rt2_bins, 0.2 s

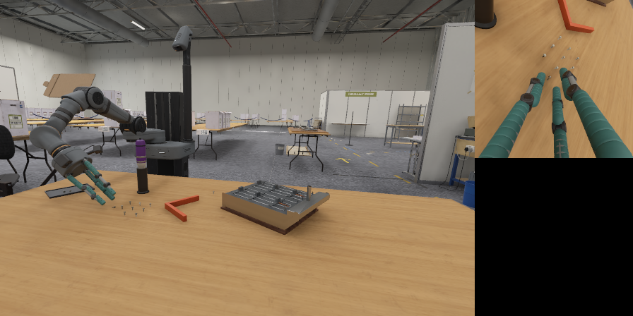R 666 185 801, 1 76 -65, 3 65 76, 34. Base. Camera 1300 749 1086, -96 -18 -19, -19 98 2

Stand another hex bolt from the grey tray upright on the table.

0 128 132 128 100 129 128 188 128 128 128
